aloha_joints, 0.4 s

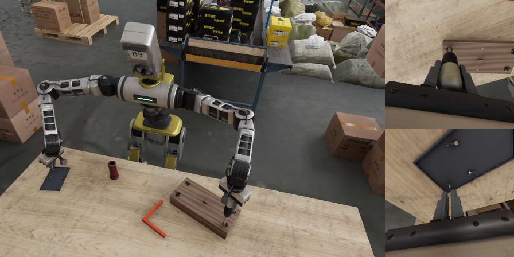R joints 70 75 -95 108 -117 83 -42, 357 -435 39, -5 -33 -94, 99 -16 0, 7. L joints 109 62 -109 67 -81 91 -31, 491 474 226, 0 0 -100, -57 -82 0, 36. Torso joints 387. Base. Camera 1074 384 1077, -75 -11 -65, -20 98 7
[1.896, 1.073, -1.901, 1.167, -1.415, 1.590, -0.535, 0.32, 1.214, 1.310, -1.654, 1.879, -2.051, 1.445, -0.738, 0.06, 0.387, 0.000, 0.000, 0.000]

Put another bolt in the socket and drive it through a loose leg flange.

[1.897, 1.072, -1.899, 1.162, -1.413, 1.595, -0.541, 0.23, 1.215, 1.310, -1.654, 1.879, -2.050, 1.446, -0.738, 0.08, 0.387, 0.000, 0.000, 0.000]
